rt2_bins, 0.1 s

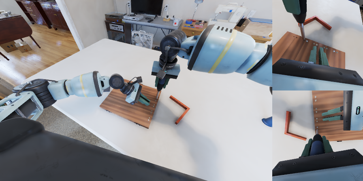R 553 -24 910, 0 0 -100, 0 100 0, 32. L 493 26 816, 0 -79 -62, -100 0 0, 10. Base. Head 14 50. Camera 206 19 1254, 62 16 -77, 24 -97 0

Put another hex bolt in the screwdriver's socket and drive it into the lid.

0 128 128 126 128 128 128 255 128 128 124 128 128 128 232 128 128 128 128 128
